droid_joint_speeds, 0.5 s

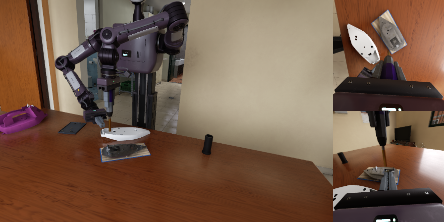R joints 30 50 -92 102 25 7 -137, 436 -14 99, 58 79 -20, 81 -59 0, 2. L joints 113 17 -119 99 -65 18 80, 471 50 229, 0 0 -100, 100 -1 0, 29. Torso joints 772. Base. Camera 1191 495 493, -92 -22 -32, -26 96 8

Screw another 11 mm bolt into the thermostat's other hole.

[0.00, 0.00, 0.00, 0.00, 0.00, 0.00, 0.00, 1.00, 0.10, -0.21, 0.25, -0.01, -0.15, 0.14, 0.23, 1.00, 0.001, 0.000, 0.000, 0.000]
